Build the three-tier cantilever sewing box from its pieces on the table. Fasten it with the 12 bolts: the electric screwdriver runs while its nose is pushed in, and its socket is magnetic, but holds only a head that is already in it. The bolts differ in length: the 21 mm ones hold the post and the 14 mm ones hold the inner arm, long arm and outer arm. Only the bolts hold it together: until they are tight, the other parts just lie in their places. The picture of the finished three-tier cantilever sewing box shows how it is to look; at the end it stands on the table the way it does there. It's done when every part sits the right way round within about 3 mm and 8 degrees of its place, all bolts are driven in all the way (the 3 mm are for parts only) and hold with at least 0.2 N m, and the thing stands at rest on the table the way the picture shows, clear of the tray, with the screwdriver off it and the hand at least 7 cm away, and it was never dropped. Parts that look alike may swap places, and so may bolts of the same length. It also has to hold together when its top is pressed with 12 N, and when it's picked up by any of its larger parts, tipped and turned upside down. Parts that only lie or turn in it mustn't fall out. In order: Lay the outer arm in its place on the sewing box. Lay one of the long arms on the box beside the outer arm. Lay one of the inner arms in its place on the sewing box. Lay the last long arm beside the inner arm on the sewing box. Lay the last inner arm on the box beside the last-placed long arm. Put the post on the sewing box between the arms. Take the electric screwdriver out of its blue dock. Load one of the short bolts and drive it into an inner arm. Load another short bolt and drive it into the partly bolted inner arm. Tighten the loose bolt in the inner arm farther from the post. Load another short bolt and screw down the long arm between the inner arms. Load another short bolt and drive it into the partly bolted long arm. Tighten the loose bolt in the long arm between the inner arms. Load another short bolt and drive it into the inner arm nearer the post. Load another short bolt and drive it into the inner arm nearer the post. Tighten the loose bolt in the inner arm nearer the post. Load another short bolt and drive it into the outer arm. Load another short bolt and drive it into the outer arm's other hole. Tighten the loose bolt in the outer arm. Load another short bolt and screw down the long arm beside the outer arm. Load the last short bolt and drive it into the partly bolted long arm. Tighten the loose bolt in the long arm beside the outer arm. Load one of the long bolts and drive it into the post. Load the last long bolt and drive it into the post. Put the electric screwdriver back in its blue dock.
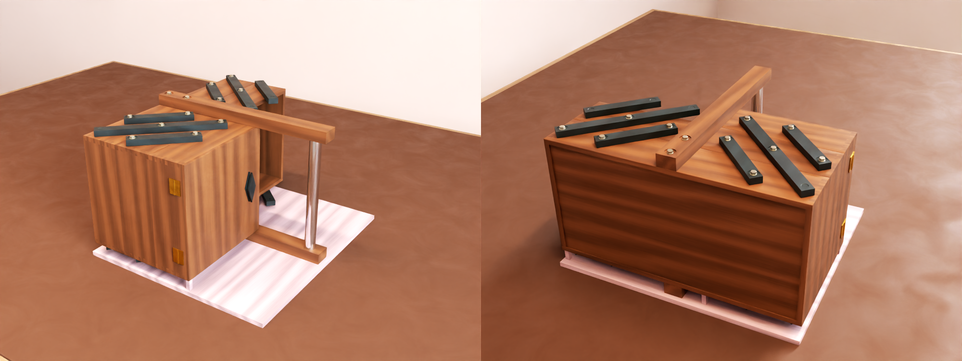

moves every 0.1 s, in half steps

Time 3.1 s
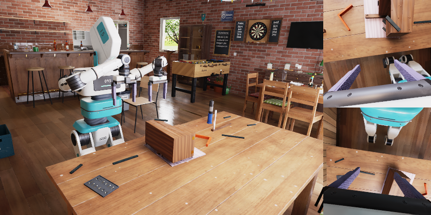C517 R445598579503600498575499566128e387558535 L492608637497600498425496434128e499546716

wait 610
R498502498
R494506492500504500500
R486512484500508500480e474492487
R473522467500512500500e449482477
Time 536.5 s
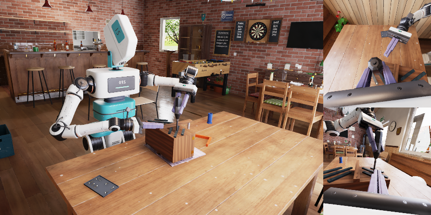C517 R505617538596514526526501403002e365624522 L518599546465582455418497558034e542575646

hold
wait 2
Re502512512 Le498512494
hold
hold
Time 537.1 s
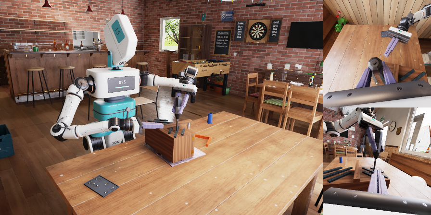C517 R505617538596514526526501403002e365625524 L518599546465582455418497558034e542577645

hold
L500506500
L500502500
L500496500
L500488500
L500474500
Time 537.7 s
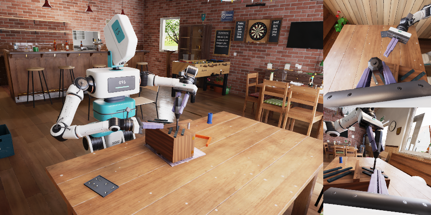C517 R505617538596514526526501403002e365625524 L518598546465582455419497558034e542576645

L500458502
L500450502
L498444498
L492444496
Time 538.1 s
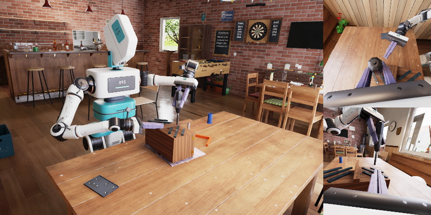C517 R505617538596514526526501403002e365625524 L518588546465582455418497558034e541571642

L482448492
L466460483
L451472477
L439488472
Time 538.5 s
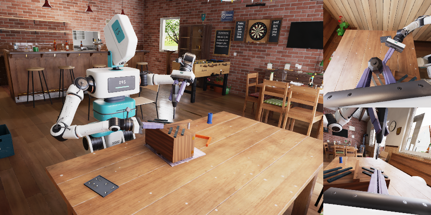C517 R505617538596514526526501403002e365625524 L511580542465582455418497558034e540566637

L435498472
L441504476
L454506483
L472506489500500500500
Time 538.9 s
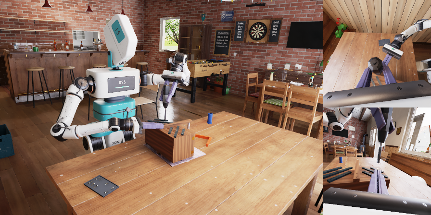C517 R505617538596514526526501403002e365625524 L498580537466582455418497558034e538565631

L486504496
hold
L500500502
hold
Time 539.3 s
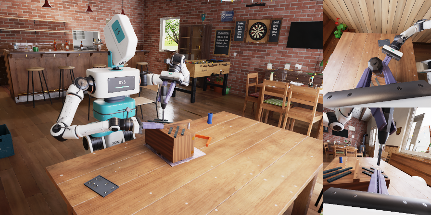C517 R505617538596514526526501403002e365625524 L497581536466583455418497558034e537566630

hold
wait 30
L500500500
L498504500
L498510500
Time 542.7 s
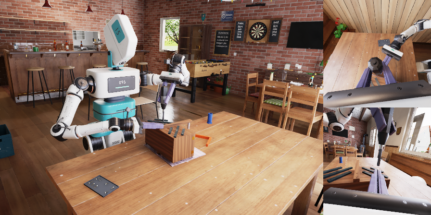C517 R505617538596514526526501403002e365625524 L496582536466583455418497558034e537566630

L498514500
L500514500
L500510500
L500508500
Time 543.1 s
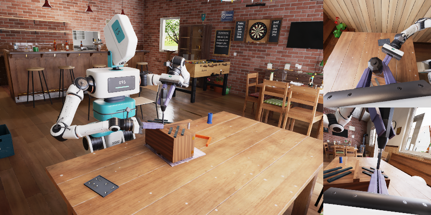C517 R505617538596515526526501403002e365625524 L496585536466583455418497558034e538568631

L500510500
L500510500
L500510500
hold
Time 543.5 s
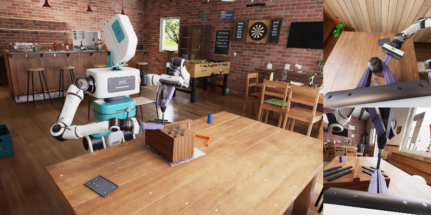C517 R505618537595516526526501403002e365625524 L496586536466583455418497558034e538568631

hold
L500504500
L500502500
L500500500
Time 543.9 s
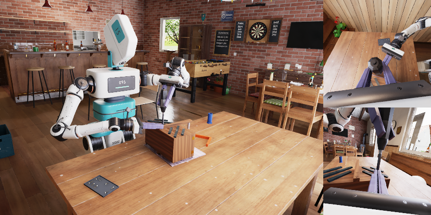C517 R505618537595515526526501403002e365625524 L496586536466583455418498558034e538568631

L500498502
L500498500
hold
L500500500
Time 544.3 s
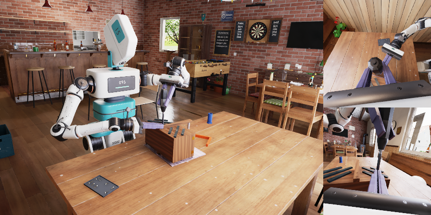C517 R505617538595515526526501403002e365625524 L496586536466583455418497558034e538568631

hold
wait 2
R500498502500500498500
hold
hold
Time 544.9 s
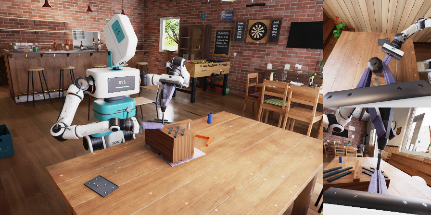C517 R505617538596514526526501403002e365625524 L496586536466583456418497558034e538568631

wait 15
R500498500500500500514
R500498500500500500510
hold
hold
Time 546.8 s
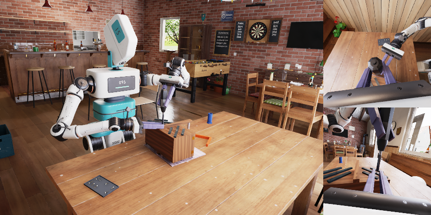C517 R505617538596514526526501403016e365625524 L496586536466583456418497558034e538568631

R498504500
R492502500
R482500496
R468498491 L500494500
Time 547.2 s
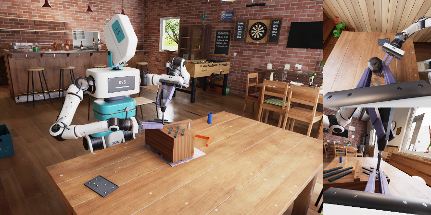C517 R503617537596514526526501403012e363625524 L496586536466583455418497558034e538568631

R454500485504500504500 L502490504
R445502477510502510500 L510488512
R443510472518504516500 L521488525
R451520469525506527500 L535490539
